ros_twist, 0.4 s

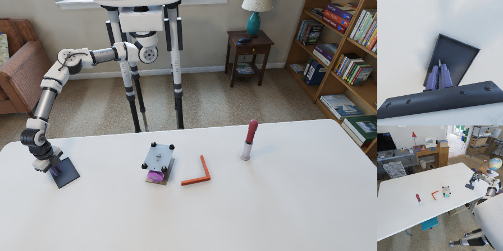R 719 -423 23, 1 -1 -100, -93 36 -1, 8. Base. Camera 1349 125 851, -72 6 -69, 9 100 -1

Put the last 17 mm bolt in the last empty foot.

twist: {linear: {x: 0.009, y: 0.065, z: 0.027}, angular: {x: -0.01, y: 0.00, z: 0.57}}
gripper: {position: 0.000}
cmd_vel: {linear: {x: 0.000, y: 0.000}, angular: {z: 0.000}}
